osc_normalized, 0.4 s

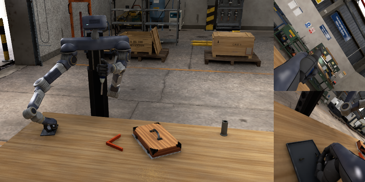R 463 -341 -2, -6 10 -99, -51 85 12, 0, tips 18 39 105, 19 52 107, 6 44 66, -10 41 59, -21 40 54. L 563 -33 480, 17 -97 18, -97 -19 -12, 0, tips 64 -96 80, 22 -37 73, 5 -35 73, -11 -33 72, -29 -45 76. Base. Camera 2255 -41 946, -92 15 -35, 17 99 -1

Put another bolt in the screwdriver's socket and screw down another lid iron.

[0.003, -0.002, 0.057, 0.000, 0.000, 0.000, 1.00, 0.000, 0.000, 0.000, 0.000, 0.000, 0.000, 0.000, 0.000, 0.000, 0.001, 0.007, -0.005, 0.000, 0.000, 0.000, 0.002, 0.000, -0.001, 0.000, 0.000, 0.000, 1.00, 0.000, 0.000, 0.000, 0.000, 0.000, 0.000, 0.000, 0.000, 0.000, 0.000, 0.000, 0.000, 0.000, 0.000, 0.000, 0.000, 0.000, 0.000]
